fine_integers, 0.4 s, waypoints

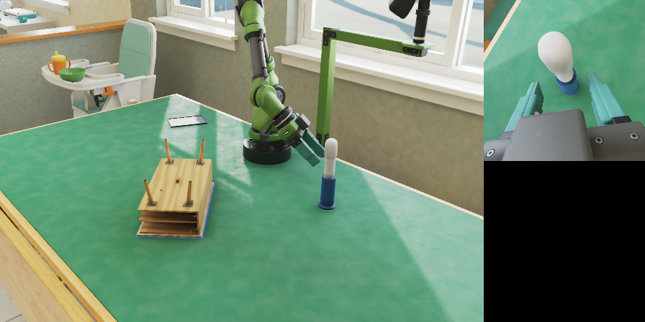R 137 336 154, -38 60 -71, 85 53 0, 62. Camera 1105 1139 717, -59 -68 -42, -76 66 0
13727,33568,15402,-11626,-21098,-4811,6212

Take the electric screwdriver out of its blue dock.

11623,36833,12853,-11619,-21096,-4811,6212
